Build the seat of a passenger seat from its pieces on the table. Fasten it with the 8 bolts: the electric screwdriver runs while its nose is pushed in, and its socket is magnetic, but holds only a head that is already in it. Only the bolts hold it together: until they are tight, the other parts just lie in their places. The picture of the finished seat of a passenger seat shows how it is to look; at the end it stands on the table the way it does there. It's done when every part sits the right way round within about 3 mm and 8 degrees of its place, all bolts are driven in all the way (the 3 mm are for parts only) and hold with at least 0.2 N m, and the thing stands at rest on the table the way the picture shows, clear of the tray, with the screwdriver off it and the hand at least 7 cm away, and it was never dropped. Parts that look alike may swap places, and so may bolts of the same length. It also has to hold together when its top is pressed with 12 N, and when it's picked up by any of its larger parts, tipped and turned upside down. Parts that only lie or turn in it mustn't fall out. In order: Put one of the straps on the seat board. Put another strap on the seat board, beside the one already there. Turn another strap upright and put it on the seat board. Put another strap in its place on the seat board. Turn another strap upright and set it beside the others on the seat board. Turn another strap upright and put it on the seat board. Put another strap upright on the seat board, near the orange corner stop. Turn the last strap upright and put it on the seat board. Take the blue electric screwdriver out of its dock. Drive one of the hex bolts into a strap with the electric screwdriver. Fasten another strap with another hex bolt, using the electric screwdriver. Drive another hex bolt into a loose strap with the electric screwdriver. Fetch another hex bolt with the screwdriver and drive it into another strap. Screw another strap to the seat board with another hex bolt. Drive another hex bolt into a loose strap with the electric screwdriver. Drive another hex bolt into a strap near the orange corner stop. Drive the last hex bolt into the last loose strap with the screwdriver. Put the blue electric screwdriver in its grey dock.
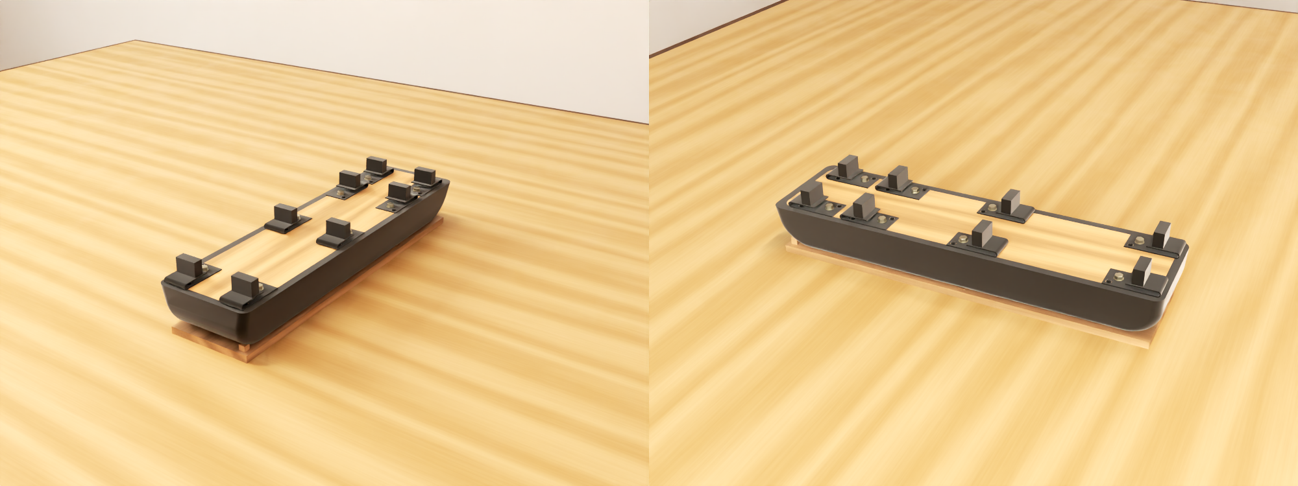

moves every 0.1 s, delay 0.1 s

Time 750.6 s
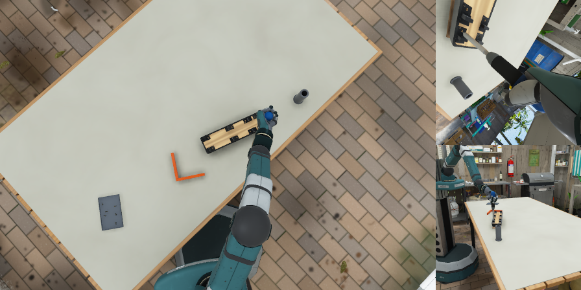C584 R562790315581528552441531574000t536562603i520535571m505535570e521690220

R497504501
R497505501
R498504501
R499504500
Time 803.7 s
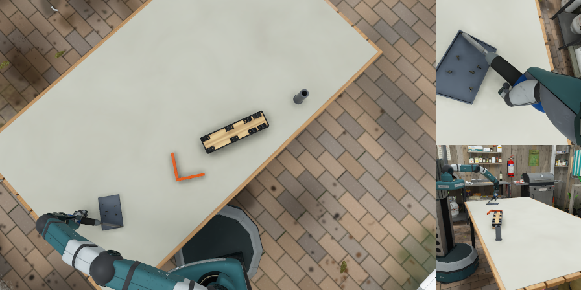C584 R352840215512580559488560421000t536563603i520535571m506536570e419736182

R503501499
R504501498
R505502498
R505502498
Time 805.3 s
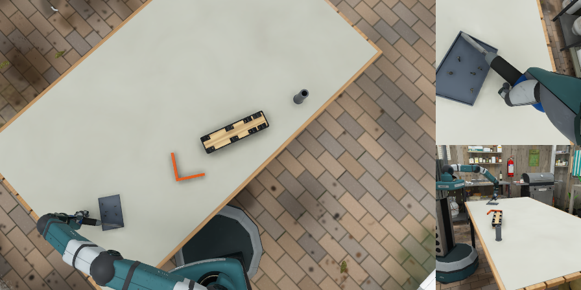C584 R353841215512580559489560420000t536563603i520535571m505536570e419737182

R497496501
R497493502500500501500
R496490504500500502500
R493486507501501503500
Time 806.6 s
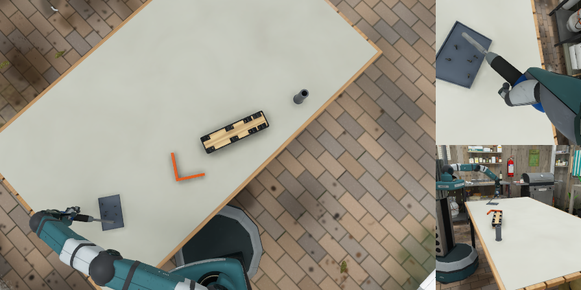C584 R347833220505579561483561423000t536563603i520535571m506535570e419733183

hold
hold
hold
hold
hold
hold
hold
Ri501510486
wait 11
Rm500509484
hold
Ri502510486
hold
hold
hold
hold
hold
hold
hold
hold
hold
Rm501510484
hold
hold
hold
hold
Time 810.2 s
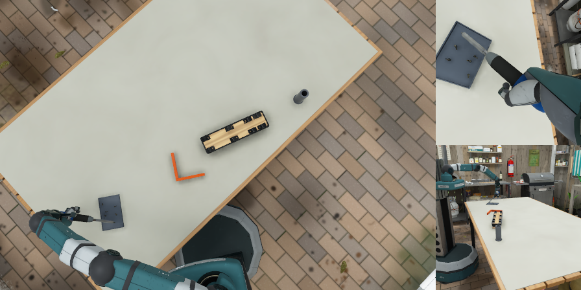C584 R347832220505579561483561423000t536563603i520535571m505536570e419733183

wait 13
R502497500
R505493502500501500500
R511485506500502502500
R519476510501503503500
R528471513501505504500
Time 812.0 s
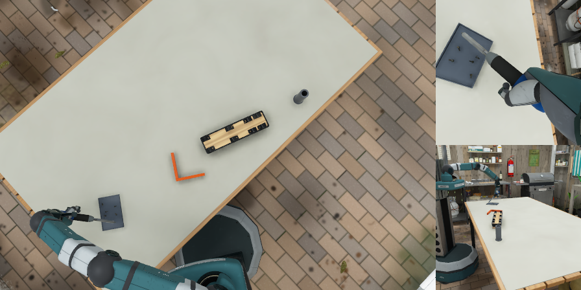C584 R349830221505579561482561423000t536563603i520535571m505536570e420727184

R536473516501507504500
R542477519502508505500
R545482521502508506500
R546486522502509506500i501510486
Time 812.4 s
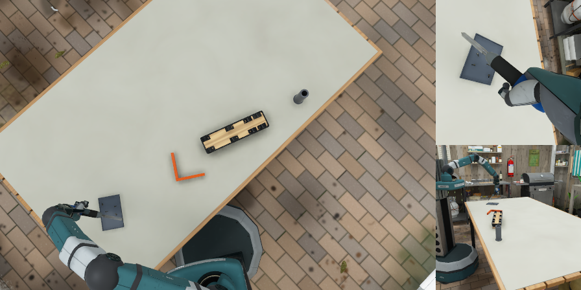C584 R363819228505577563470562427000t536563603i520535571m505536570e429705187

R546488523502509505500
R546488524503510505500
R547488525503510506500
R547488525503511506500
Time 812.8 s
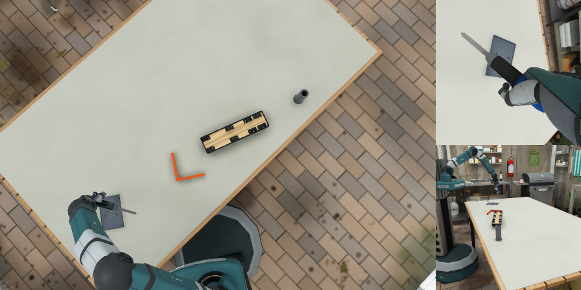C584 R383814239506574567455562435000t536563603i519535571m505536570e440691192

R547488525503511505500
R547488525504511505500
R548489524504511505500
R549489525504512505500i502510486
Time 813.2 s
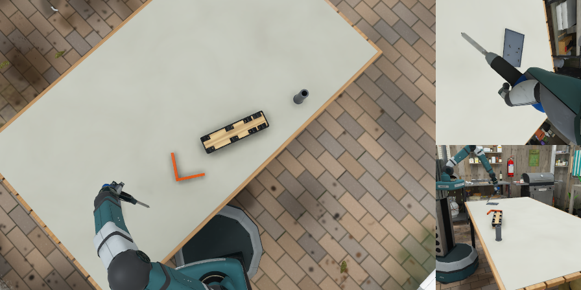C584 R403809249511571570440560448000t536563603i519535571m505536570e452682195

R548488526505512505500
R547488526505512505500
R548488525505512504500
R548488524505512504500
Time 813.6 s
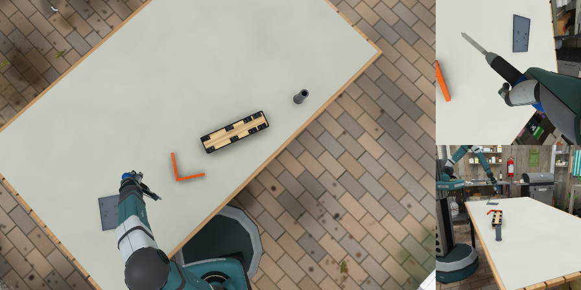C584 R423804260518566573427558464000t536563603i520535571m505536570e463676198

R548488525506513504500
R549488526506513504500
R549488525506513503500
R548488524506512503500
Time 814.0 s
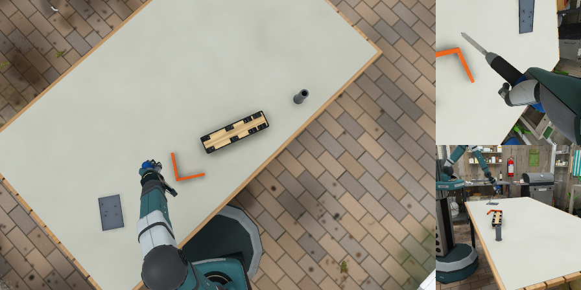C584 R444799270527562574418555484000t536563603i520535571m505536570e473672200

R548489524506512503500
R548489524507512503500
R548489525507512503500m501510485
R548489526507512502500
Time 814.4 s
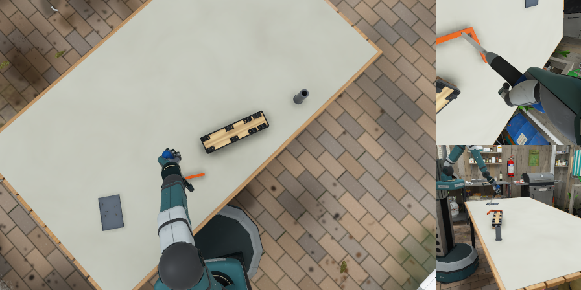C584 R464794280537556574414552504000t536563603i520535571m505536570e482671202

R547489527507512502500
R547489527507512502500
R547489526507511502500
R548488525507511501500
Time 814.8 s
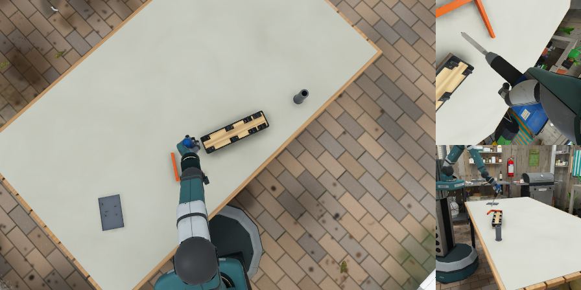C584 R484789292548549572415547525000t536563603i520535571m506536570e490671205

R548487526507511501500
R548487526507510501500m501509484
R548488525507510500500
R547489525507510500500
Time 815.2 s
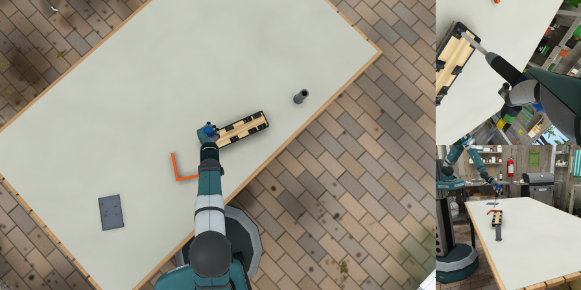C584 R505784302558543569420542542000t536563603i520535571m506536570e498673208

R547490526507509500500
R546491526507509500500
R544494525508508500500
R542501524507507500500
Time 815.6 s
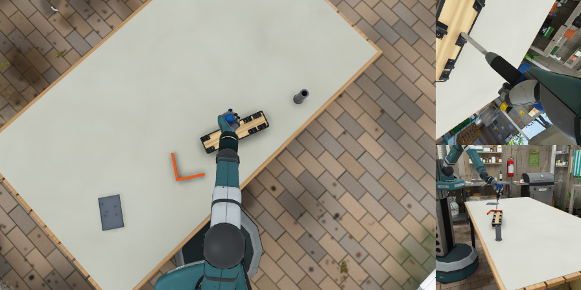C584 R525780313567536565426536557000t536563603i520535571m506536570e505677212

R538511521506507500500
R532518517505505500500m500509484
R522520512504504499500i501510486
R512518507
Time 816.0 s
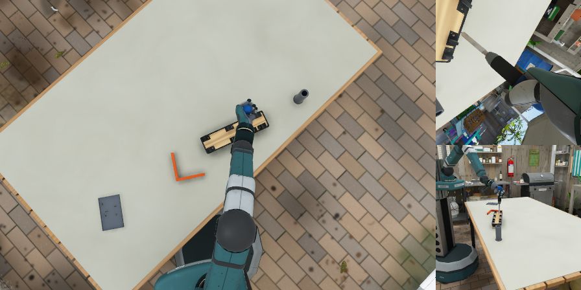C584 R542784322574530561432530567000t536563603i520535571m506536570e512686219

R504512503501501500500
R499506500
R498502500
hold
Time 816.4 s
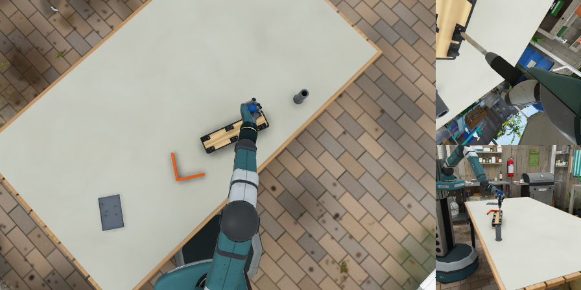C584 R545789323575527560434529569000t536563603i519535571m505536570e514691223

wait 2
Ri502510486
R499499500499500501500
hold
R499499499500500501500
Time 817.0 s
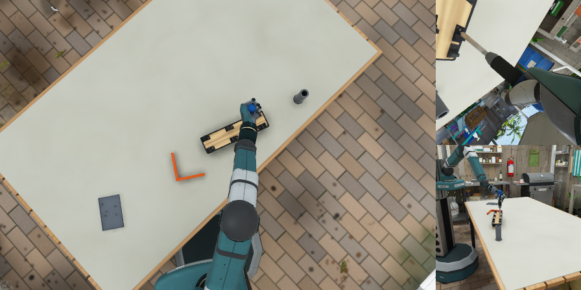C584 R545789324575528560434529569000t536563603i520535571m505536570e514691223

R499500499
hold
hold
hold
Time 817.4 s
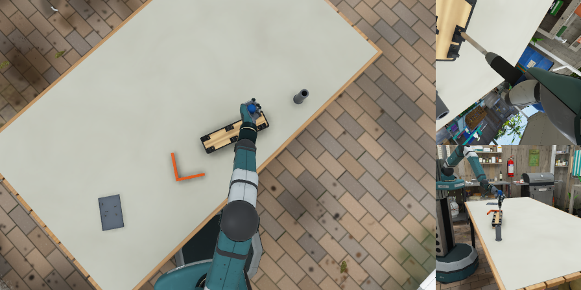C584 R545790323575528560434528569000t536563603i520535571m505536570e514691223

hold
hold
hold
Rm501509483
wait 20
Ri501510486
hold
hold
hold
R498500500
R497502501
R497504501
R497505501
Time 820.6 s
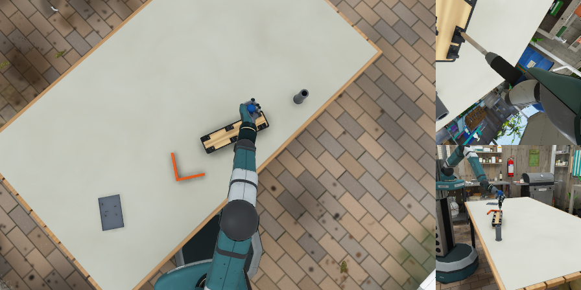C584 R545790324574528561433528569000t536563603i519535571m506536570e514692223

R498505500
R499504499
R499503499
hold
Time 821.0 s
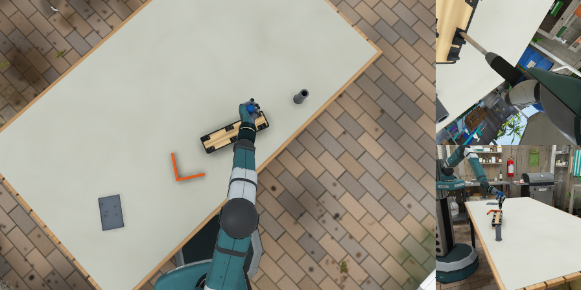C584 R544792324574528561433528569000t536563603i519535571m506536570e514693224

R499503500m500509484
hold
Ri502510486
hold
Rm501509484
hold
R500502499500500500500
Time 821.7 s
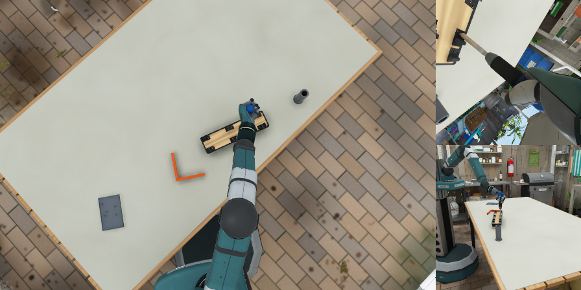C584 R544792324574528561433528569000t536563603i520535571m505536570e514693224

hold
Ri502510487
hold
hold
hold
hold
Rm501509484
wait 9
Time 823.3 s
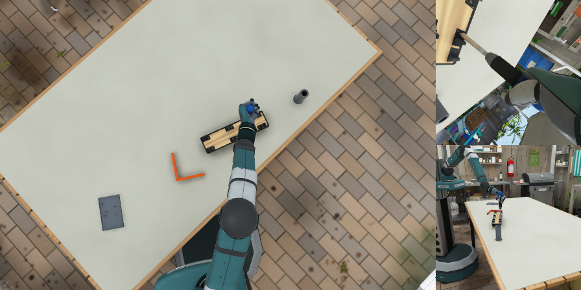C584 R544792324574528561433528569000t536563603i520535571m505536570e514693224

hold
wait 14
Rm502509484
hold
R500501500
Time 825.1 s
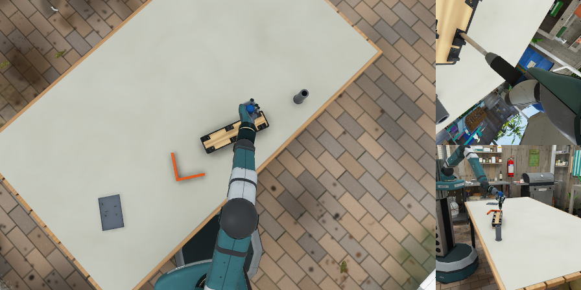C584 R544792324574528561433528569000t536563603i520535571m506536570e514693224

R500500500
R500499499
R500497499m501509484
hold
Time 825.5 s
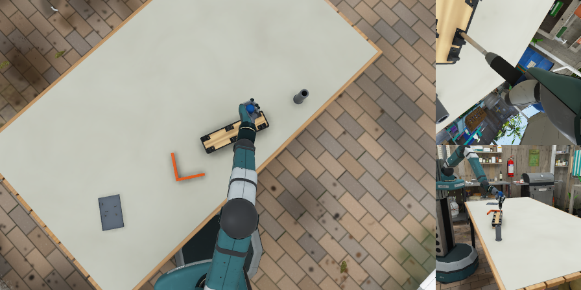C584 R544792324574528561433528569000t536563603i520535571m506536570e514693224

R500497500m500509484
hold
hold
hold
hold
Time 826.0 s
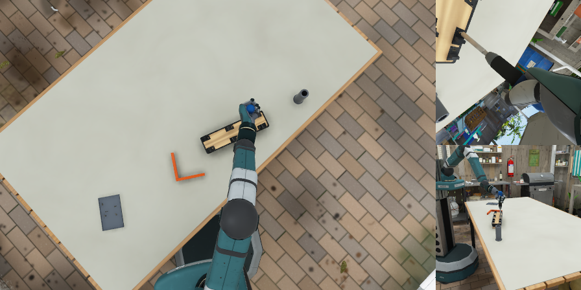C584 R544791324574528561433528569000t536563603i520535571m506536570e514693224

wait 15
Ri501510487
hold
hold
hold
hold
hold
hold
hold
hold
hold
hold
hold
Rm500509484
hold
hold
hold
hold
hold
hold
hold
hold
R499500500
R500501500
R500502500
R500503499i502510487
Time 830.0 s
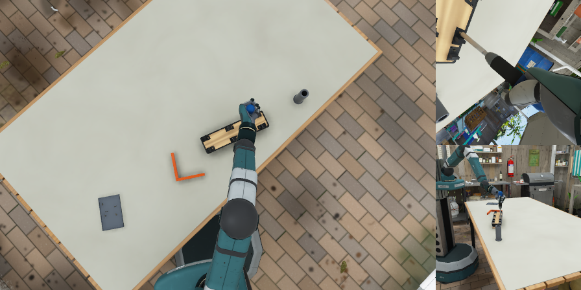C584 R544792324574528561433528569000t536563603i519535571m505536570e514693224

hold
R499502500
Rm501509485
hold
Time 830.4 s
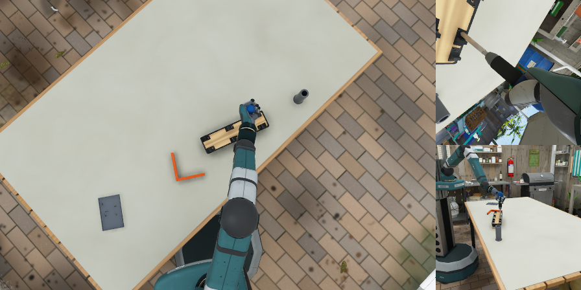C584 R545793324574528561433528569000t536563603i520535571m505536570e514694224

hold
hold
hold
hold
hold
hold
Rm501509484
hold
hold
hold
hold
hold
hold
hold
Rm500509484
hold
hold
hold
hold
hold
hold
hold
hold
hold
Rm501509484
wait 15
R500500500
R500501501
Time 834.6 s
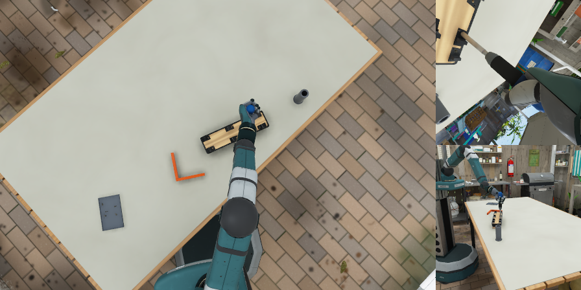C584 R545793324574528561433528569000t536563603i520535571m506536570e514694225

Ri501510486
R498501498
R496501496
R499501497
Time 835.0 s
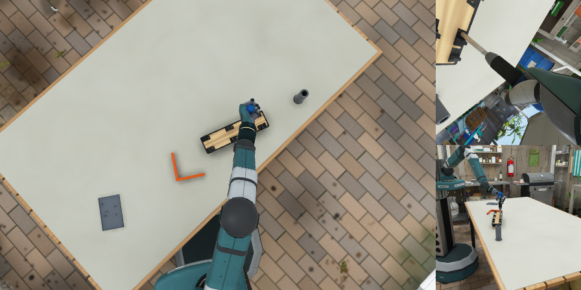C584 R544793324574528561433528569000t536563603i519535571m506536570e514694225

R507501501500501500500m500509484
R505501504
R495500506499499500500
R494500501
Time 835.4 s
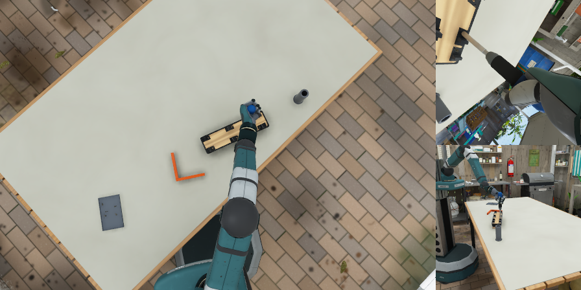C584 R545793324575529560434528569000t536563603i519535571m505536570e515694225

R500500493501500500500
R504501494
R505501504m501509484
R503502507499500500500
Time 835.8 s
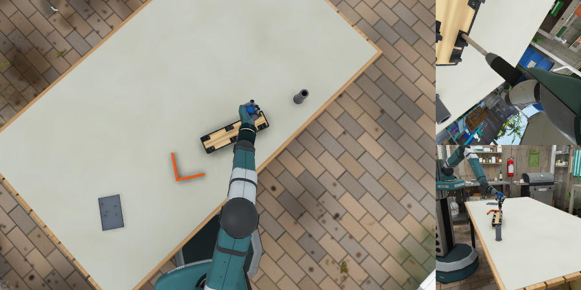C584 R545793323575528560433528569000t536563603i519535571m505536570e515694224

R500501501i502510487
R499501497
R499503499
R500504501
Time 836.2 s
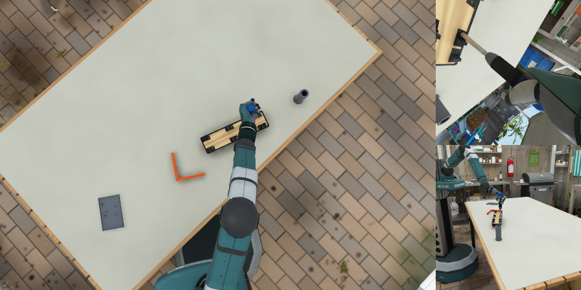C584 R545793324574529560433528569000t536563603i519535571m505536570e515694225

R501505501
R501505500
R501505500
R501505500m501509483
